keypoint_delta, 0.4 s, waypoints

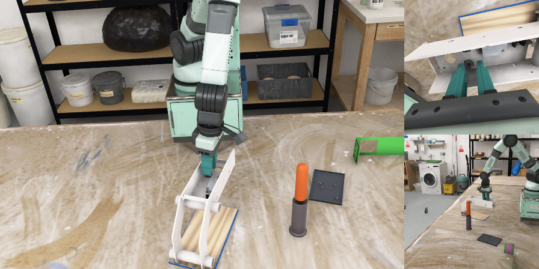R -32 657 862, -10 99 3, -34 0 -94, 22. Camera 1579, -4 54 84, 100 8 0

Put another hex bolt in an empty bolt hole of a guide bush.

R500495500499501500499501500
